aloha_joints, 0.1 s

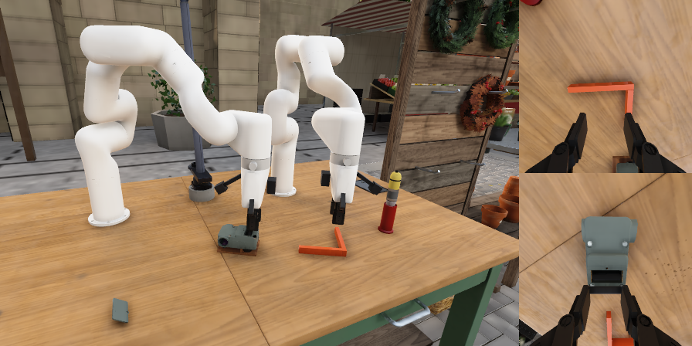R joints 47 18 1 116 -1 46 169, 411 52 102, 0 0 -100, -85 52 0, 42. L joints -37 1 43 138 -1 41 65, 476 283 109, 0 0 -100, 85 -53 0, 50. Camera 1054 -230 480, -86 39 -33, 41 91 3
[-0.637, 0.019, 0.749, 2.403, -0.015, 0.721, 1.142, 0.56, 0.816, 0.319, 0.014, 2.016, -0.013, 0.807, 2.955, 0.47]

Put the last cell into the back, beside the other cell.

[-0.638, 0.019, 0.749, 2.403, -0.013, 0.720, 1.140, 0.56, 0.814, 0.323, 0.016, 2.012, -0.009, 0.811, 2.951, 0.38]
